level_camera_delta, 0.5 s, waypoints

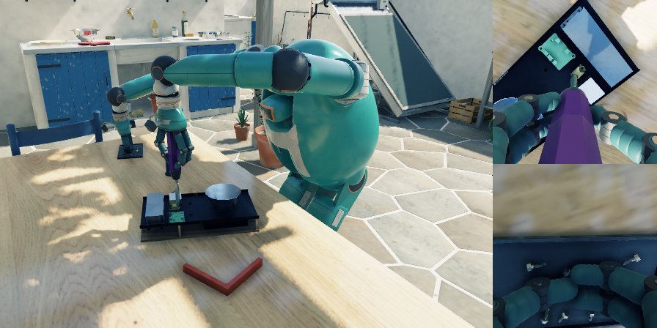R -466 588 1482, 6 99 13, -29 -11 95, 0, tips 0 -7 128, 12 5 130, -12 5 130. L -186 404 961, 2 100 1, -83 1 55, 23, tips 0 20 145, 12 -20 146, -12 -20 146. Base. Camera 590, 1 39 92, 100 -1 0

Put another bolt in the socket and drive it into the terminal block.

R501489499t500503500i500497499m500498500 L500499500500500500485t500486495i500511496m500511496
